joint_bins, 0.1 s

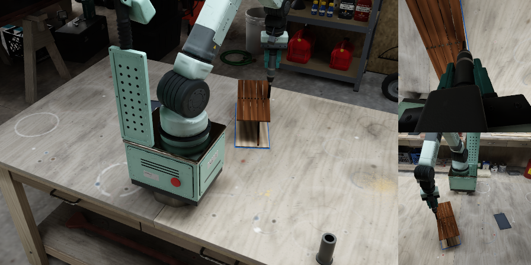R joints 19 32 8 96 -5 52 -30, 490 -141 280, 1 0 -100, 37 -93 0, 31. Camera -927 -554 1003, 72 37 -58, 45 -89 -1

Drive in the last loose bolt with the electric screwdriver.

128 128 128 128 128 128 128 57
